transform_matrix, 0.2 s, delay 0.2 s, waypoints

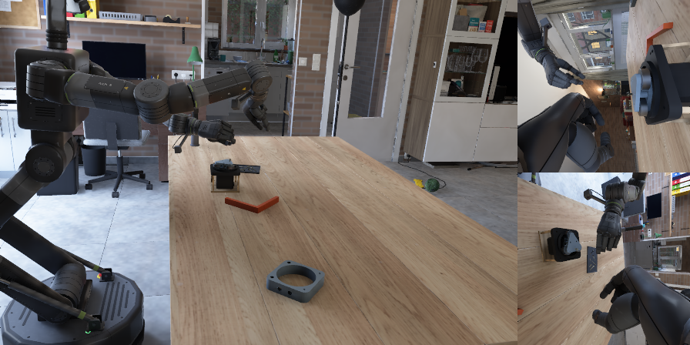R 679 -202 250, 56 18 -81, -43 90 -10, 11, tips 15 29 125, 15 66 125, 6 43 74, -10 40 66, -22 39 60. L 609 -36 152, 89 10 -44, -28 89 -37, 4, tips 18 -33 107, 18 -61 108, 6 -44 74, -10 -40 66, -21 -39 60. Base. Camera 368 -1547 536, 21 93 -31, 98 -20 5
right matrix: -0.710 -0.427 0.560 0.679 -0.398 0.899 0.181 -0.202 -0.581 -0.095 -0.808 0.250; gripper: 0.011; thumb: 0.015 0.029 0.125; index: 0.015 0.066 0.125; middle: 0.006 0.043 0.074; ring: -0.010 0.040 0.066; little: -0.022 0.039 0.060
left matrix: -0.348 -0.282 0.894 0.609 -0.452 0.886 0.104 -0.036 -0.821 -0.368 -0.436 0.152; gripper: 0.004; thumb: 0.018 -0.033 0.107; index: 0.018 -0.061 0.108; middle: 0.006 -0.044 0.074; ring: -0.010 -0.040 0.066; little: -0.021 -0.039 0.060
base: 0.000 0.000 0.000

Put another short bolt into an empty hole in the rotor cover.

right matrix: -0.716 -0.415 0.561 0.679 -0.385 0.905 0.179 -0.202 -0.582 -0.088 -0.808 0.251; middle: 0.006 0.043 0.075; little: -0.021 0.039 0.059
left matrix: -0.333 -0.522 0.785 0.625 -0.656 0.727 0.204 -0.009 -0.677 -0.447 -0.584 0.147; little: -0.021 -0.039 0.059
